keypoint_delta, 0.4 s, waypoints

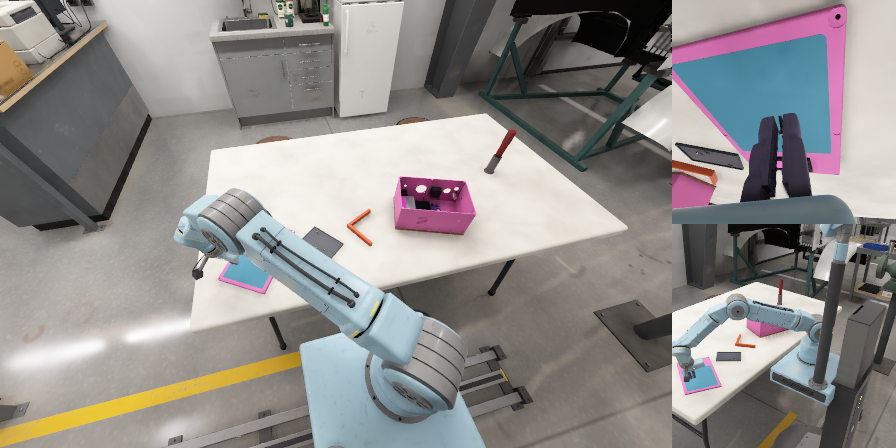R -355 746 440, 23 97 8, -93 19 32, 6. Base. Camera 1569, 0 78 63, 100 0 0

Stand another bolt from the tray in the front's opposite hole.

R451508455468506519484496526 B500500500
